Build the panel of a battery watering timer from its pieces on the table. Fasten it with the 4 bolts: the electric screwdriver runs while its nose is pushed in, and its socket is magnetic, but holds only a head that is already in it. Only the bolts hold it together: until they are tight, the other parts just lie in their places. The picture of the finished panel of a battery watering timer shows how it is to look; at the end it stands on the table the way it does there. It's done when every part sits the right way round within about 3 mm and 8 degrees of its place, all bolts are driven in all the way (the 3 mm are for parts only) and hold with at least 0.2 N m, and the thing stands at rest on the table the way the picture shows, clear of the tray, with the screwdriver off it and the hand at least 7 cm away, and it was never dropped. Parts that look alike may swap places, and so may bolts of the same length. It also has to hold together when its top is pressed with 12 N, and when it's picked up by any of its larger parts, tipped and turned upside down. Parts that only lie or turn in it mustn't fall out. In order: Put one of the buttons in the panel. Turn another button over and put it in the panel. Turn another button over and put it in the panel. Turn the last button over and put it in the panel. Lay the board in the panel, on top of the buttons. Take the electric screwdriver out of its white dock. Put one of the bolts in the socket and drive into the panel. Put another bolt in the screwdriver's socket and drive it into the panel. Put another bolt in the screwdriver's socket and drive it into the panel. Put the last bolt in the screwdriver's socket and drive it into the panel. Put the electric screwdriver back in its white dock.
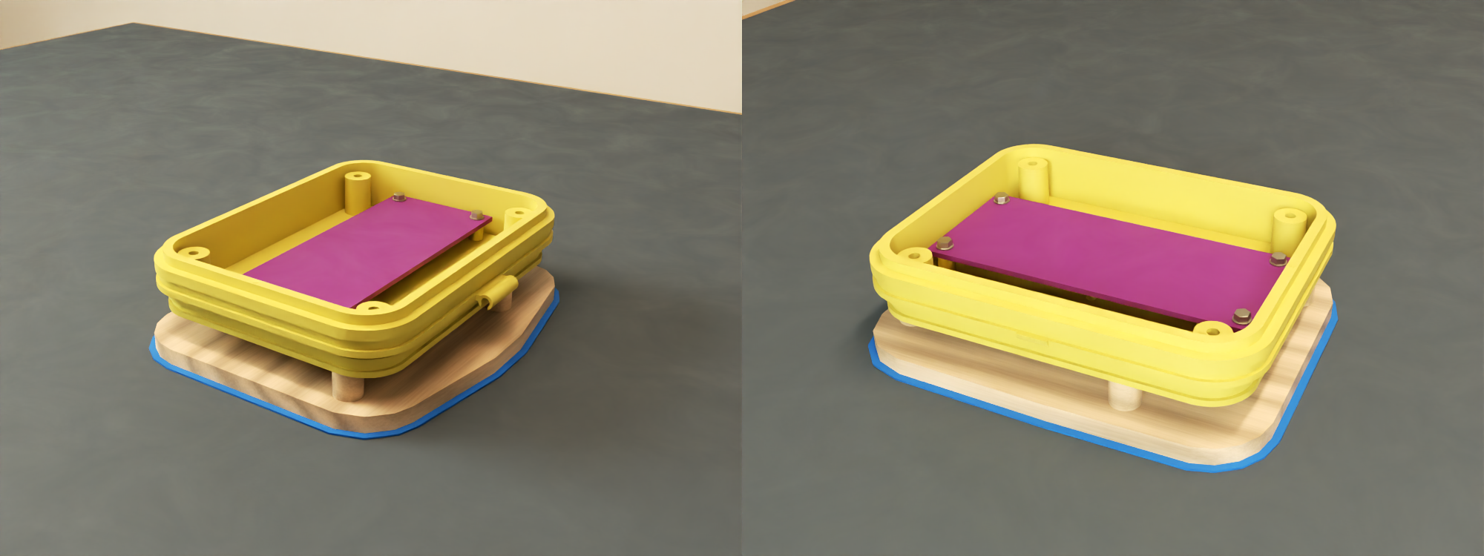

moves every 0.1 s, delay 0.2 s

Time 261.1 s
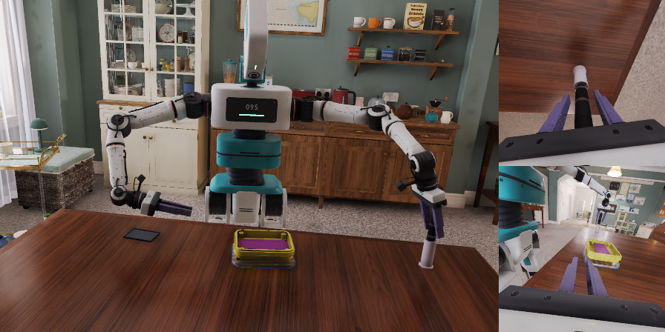C517 R455654597598521506506501400020e377585641 L672647562539592509484497599057e629564627

L488465498
L487463496
L488465496
L489468498
L491474500
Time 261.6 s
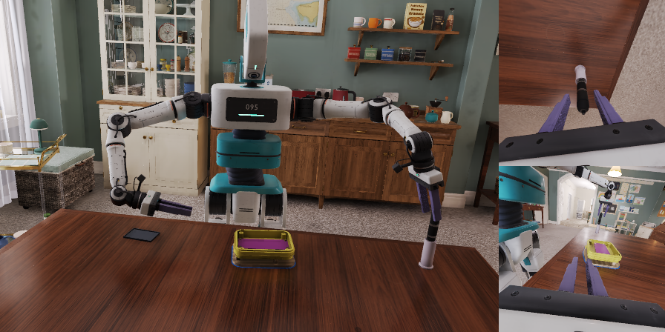C517 R455654597598521506506501400020e377585641 L666630561539592509484497599057e631557630

L494482499
L496490499
L498496499
hold
hold
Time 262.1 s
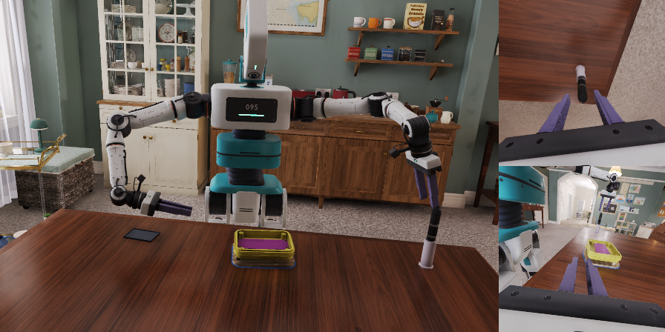C517 R455654597598521506506501400020e377585641 L662620561539592509484497599057e630552631

hold
hold
hold
hold
hold
